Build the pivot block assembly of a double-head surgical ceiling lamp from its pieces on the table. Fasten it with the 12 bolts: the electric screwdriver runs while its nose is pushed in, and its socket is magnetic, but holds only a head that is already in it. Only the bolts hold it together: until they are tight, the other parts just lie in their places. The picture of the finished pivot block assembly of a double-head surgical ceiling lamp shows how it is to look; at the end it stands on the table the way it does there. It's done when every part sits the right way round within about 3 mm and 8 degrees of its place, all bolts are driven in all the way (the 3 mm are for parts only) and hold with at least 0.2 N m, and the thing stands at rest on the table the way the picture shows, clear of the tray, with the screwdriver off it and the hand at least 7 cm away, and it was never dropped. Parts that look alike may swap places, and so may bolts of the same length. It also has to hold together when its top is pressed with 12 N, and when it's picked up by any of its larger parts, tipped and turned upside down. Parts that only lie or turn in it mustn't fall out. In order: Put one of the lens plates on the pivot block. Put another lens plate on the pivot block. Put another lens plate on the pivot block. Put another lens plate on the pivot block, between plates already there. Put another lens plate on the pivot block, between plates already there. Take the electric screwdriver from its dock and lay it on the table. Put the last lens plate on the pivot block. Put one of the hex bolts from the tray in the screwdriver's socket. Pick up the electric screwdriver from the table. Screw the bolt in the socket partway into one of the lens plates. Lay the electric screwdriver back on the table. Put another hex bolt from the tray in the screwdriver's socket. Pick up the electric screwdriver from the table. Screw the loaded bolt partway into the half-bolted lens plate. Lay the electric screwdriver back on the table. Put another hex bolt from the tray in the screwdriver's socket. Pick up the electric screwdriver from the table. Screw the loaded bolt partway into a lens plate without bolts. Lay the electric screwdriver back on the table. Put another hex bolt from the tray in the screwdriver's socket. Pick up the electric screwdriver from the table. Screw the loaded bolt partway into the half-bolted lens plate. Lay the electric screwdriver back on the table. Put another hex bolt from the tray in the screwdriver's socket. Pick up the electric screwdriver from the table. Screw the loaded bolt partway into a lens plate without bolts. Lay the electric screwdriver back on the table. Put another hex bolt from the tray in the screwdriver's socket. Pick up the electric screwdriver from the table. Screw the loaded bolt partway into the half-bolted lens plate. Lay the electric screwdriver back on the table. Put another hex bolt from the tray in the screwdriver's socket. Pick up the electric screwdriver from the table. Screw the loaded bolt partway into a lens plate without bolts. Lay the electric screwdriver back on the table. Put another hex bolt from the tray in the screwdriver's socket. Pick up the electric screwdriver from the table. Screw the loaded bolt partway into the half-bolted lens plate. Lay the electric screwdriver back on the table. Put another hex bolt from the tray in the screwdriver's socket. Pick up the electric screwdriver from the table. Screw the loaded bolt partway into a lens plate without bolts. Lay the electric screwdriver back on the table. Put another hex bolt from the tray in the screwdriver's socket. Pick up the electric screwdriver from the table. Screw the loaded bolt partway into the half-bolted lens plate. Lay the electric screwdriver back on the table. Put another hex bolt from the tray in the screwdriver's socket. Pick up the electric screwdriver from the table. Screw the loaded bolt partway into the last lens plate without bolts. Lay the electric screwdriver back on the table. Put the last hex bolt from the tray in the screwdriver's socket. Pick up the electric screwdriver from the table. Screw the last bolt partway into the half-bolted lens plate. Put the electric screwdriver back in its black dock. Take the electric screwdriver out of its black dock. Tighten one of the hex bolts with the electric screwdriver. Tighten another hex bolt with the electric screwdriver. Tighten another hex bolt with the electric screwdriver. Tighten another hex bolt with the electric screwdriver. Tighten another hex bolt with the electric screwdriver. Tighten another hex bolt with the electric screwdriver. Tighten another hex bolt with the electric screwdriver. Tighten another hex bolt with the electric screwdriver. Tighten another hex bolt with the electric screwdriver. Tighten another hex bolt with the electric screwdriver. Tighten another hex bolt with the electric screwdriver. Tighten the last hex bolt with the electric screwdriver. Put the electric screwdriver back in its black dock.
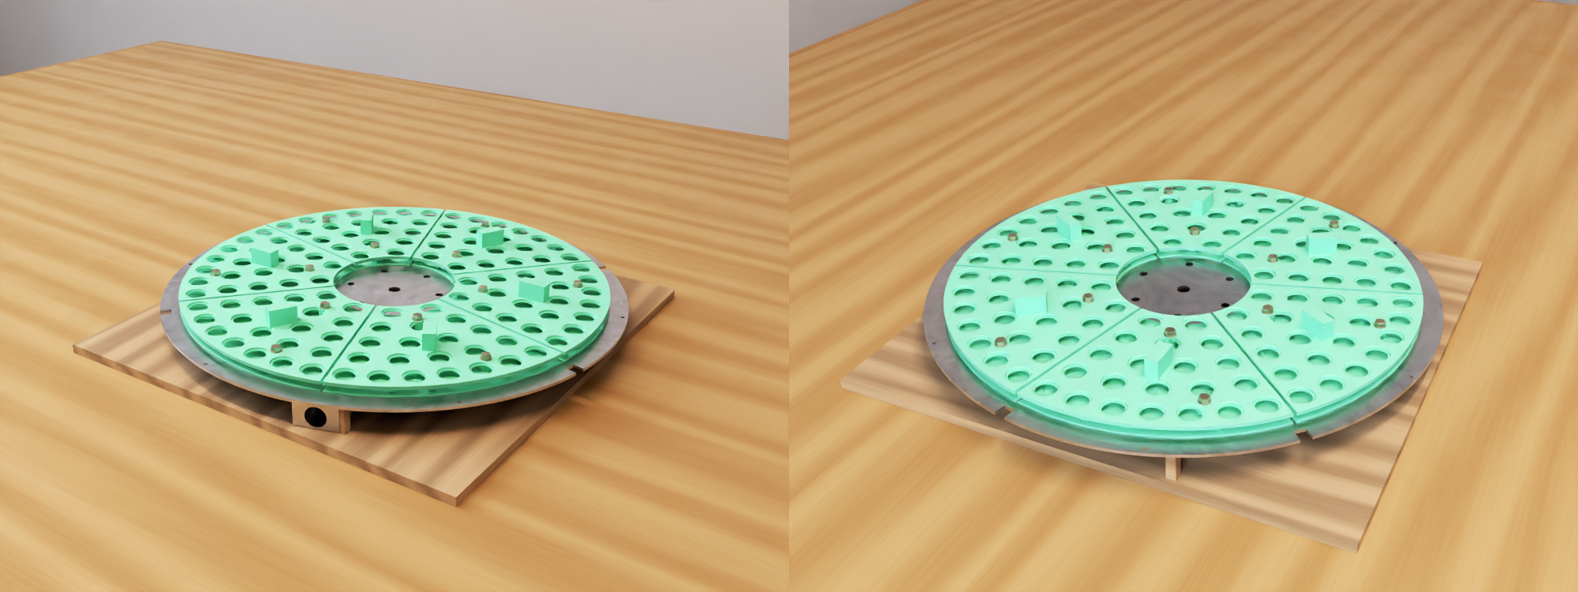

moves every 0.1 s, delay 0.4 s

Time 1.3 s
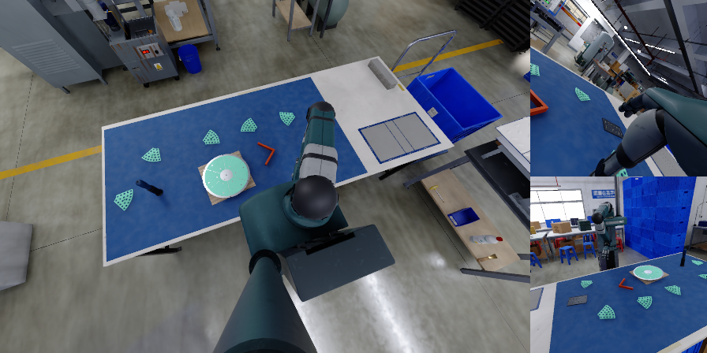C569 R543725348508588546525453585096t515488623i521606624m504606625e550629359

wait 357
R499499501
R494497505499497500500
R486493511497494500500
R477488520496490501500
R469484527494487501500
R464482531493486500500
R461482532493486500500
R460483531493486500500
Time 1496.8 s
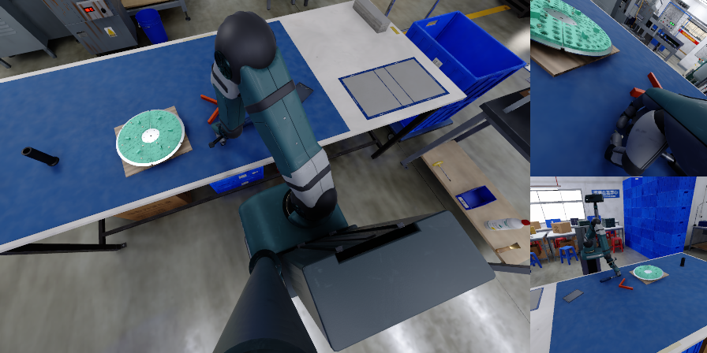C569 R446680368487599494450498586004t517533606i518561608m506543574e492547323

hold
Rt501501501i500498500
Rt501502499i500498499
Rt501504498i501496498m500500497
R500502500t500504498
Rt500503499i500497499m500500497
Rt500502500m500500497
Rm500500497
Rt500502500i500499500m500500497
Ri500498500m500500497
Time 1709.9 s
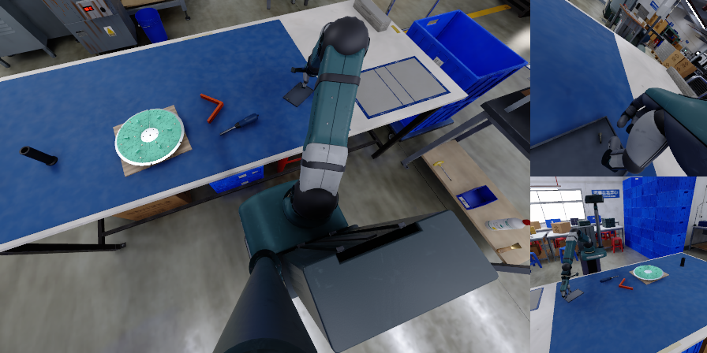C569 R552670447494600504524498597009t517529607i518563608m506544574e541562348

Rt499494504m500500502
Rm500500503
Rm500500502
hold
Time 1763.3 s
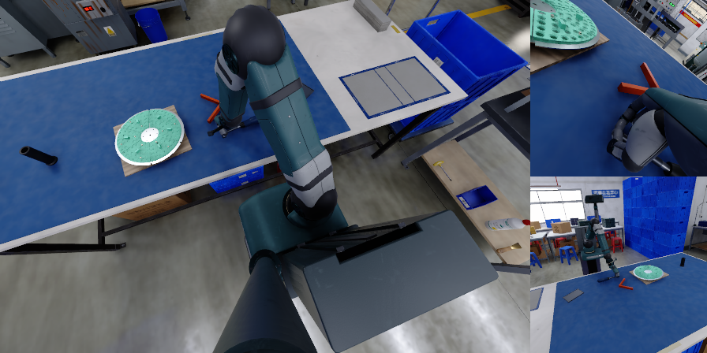C569 R449677374488599490456504590000t519541606i519553607m507545563e495546324

R501501499507499504500
hold
R501500500500500500500
R501500500498500499500
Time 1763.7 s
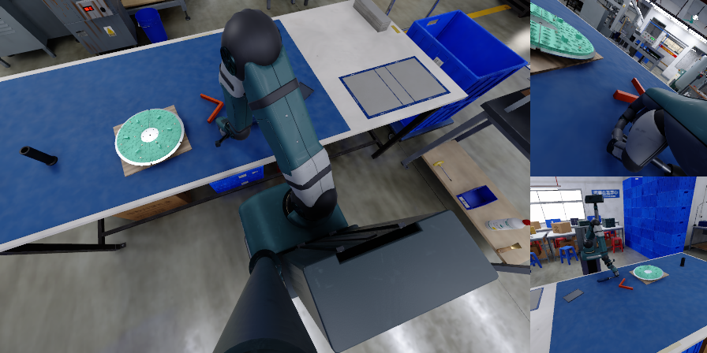C569 R449677374477597510454480586000t519541606i519553607m507545563e494548325

R501500500497501498500t500506497
R500500500
R498499500499500500500
R497499499
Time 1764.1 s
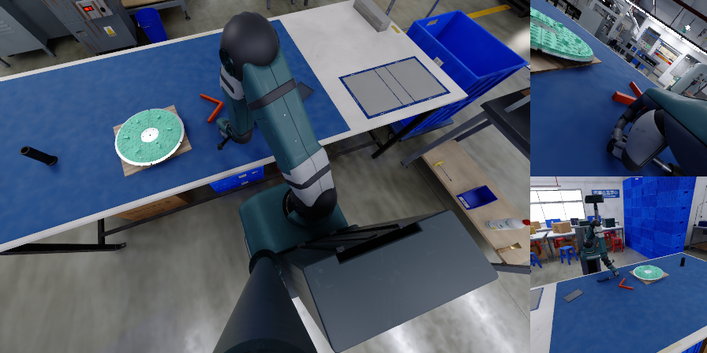C569 R450677375475596513454476585000t519541606i519553607m507545563e493549326

R496500498
R496500498
R497500499499500500500
R498500499
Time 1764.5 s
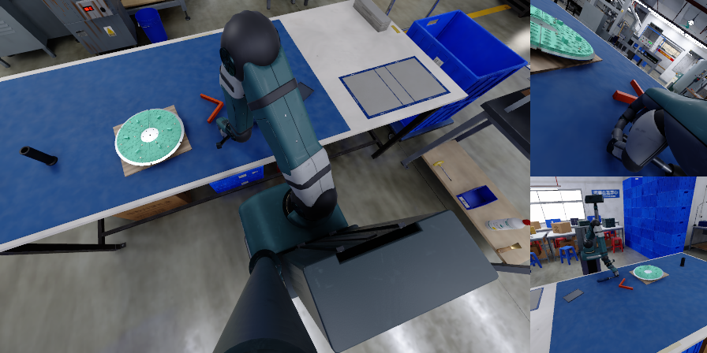C569 R449677375476597511454479586000t519541606i519553607m507545563e494549326

R499500499500500500500
hold
hold
hold
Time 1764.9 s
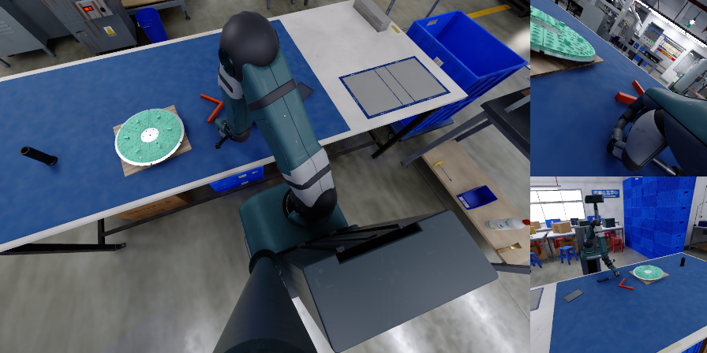C569 R448677374476597510454480586000t519541606i519553607m507545563e493549325

hold
hold
hold
hold
Rt499506497
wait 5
R502500497
R506500492
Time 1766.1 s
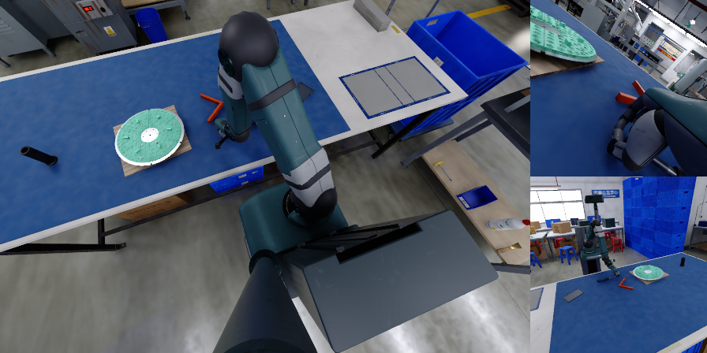C569 R448677374476597510454480586000t518541606i519553607m507545563e493549325

R508500491
R509500494
R506500499
R502500503
R499500504500500500500
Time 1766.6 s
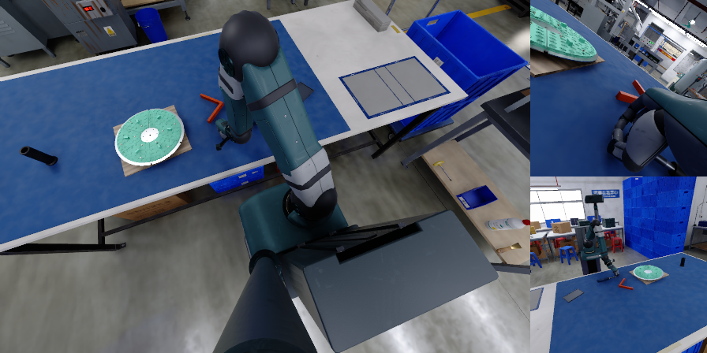C569 R449677372476597510454479586000t518541606i519553607m507545563e493548325

R498500505
R497500503
R496499501
R495499501
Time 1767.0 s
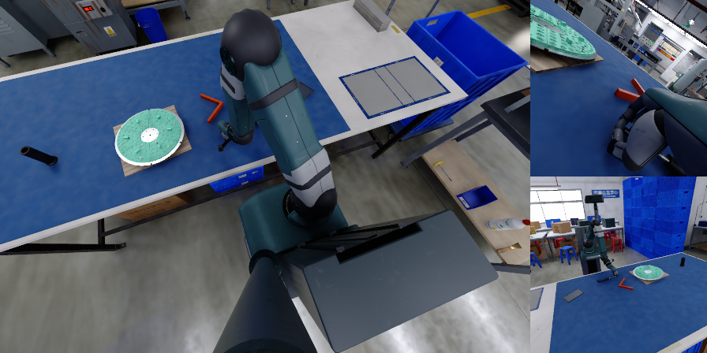C569 R451677372476597510454479586000t518541606i519553607m507545563e494548325

R494499504
R496499505
R498499503
hold
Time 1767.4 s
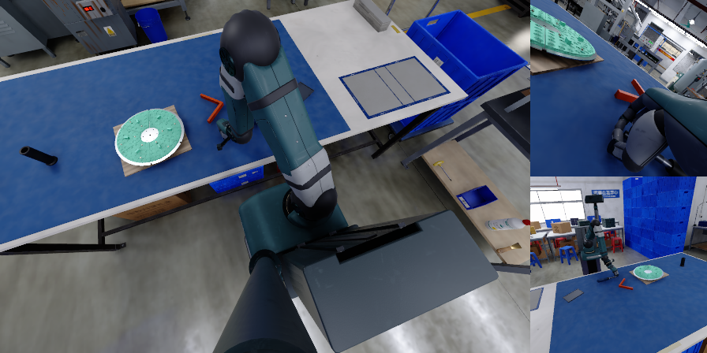C569 R450677373476597510454479586000t518541606i519553607m507545563e494548325

hold
hold
hold
hold
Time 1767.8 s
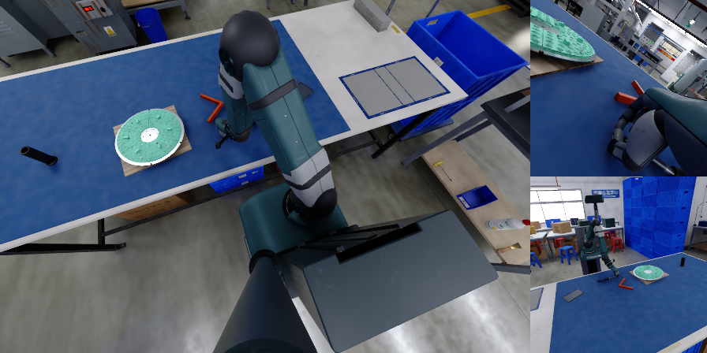C569 R448677374476597510454479586000t518541606i519553607m507545563e493548325

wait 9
R501500500497501498500
R501500500493501496500
R501500500490502494500
R501500499488502492500
R501500500487502492500
R501500500487502492500
R501500499487502492500
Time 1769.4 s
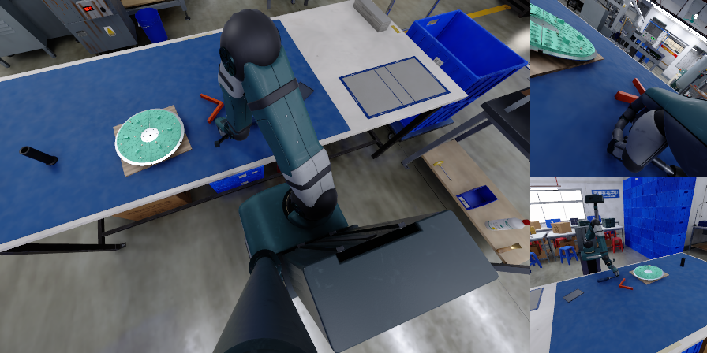C569 R449677374478597506454485588000t518541606i519553607m507545563e494548324

R501500499488503492500
R501500499490502494500
R501500500492502495500
R501500501496501497500
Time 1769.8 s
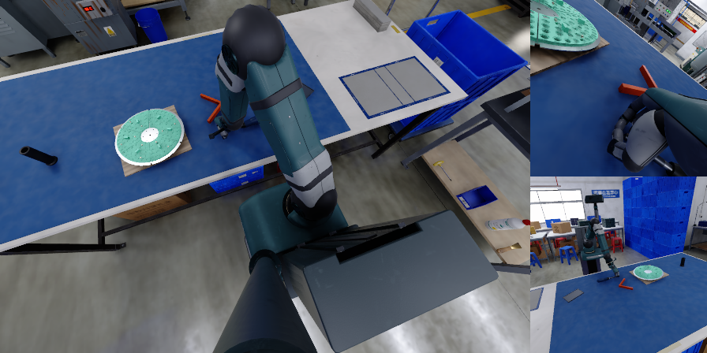C569 R449677373489599489456505590000t518541606i519553607m507545563e495546323

R502500501
R503500501
R502500501
R501501501
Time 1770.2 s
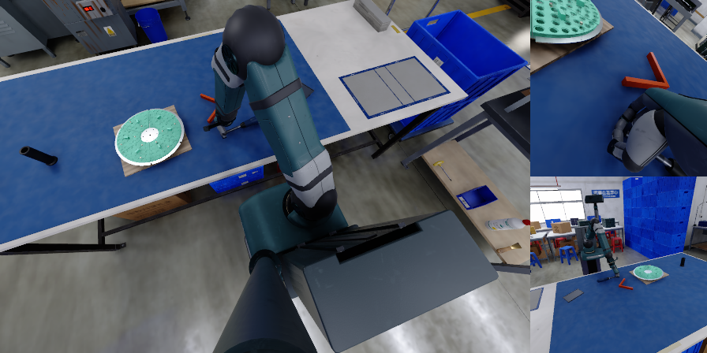C569 R450677372498597474461523589000t518541606i519553607m507545563e495546323

R501501501
R501500500504499502500
R501500500509498506500
R501500499513498508500
